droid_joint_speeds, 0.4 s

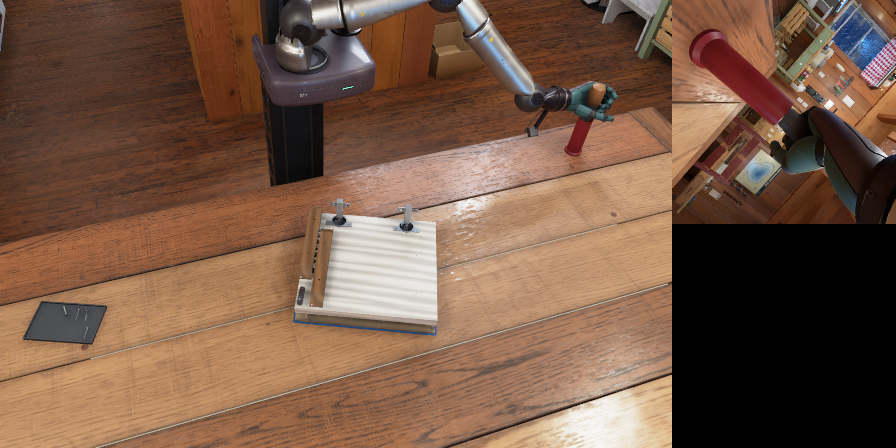R joints -70 75 -12 61 -24 -42 -67, 392 746 155, 71 70 -7, -70 69 -18, 0, tips 30 44 118, 20 39 85, 5 44 90, -11 44 99, -26 56 105. Torso joints 702. Base. Camera 1362 -339 1087, -64 21 -74, 31 95 1

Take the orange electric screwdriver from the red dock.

[0.00, -0.01, 0.00, 0.01, 0.00, -0.01, 0.00, 1.00, 0.006, 0.005, -0.011, -0.001, 0.005, -0.016, 0.001, 0.000, -0.012, 0.000, 0.000, -0.031, -0.003, -0.001, -0.069, 0.000, 0.000, 0.000, 0.000]
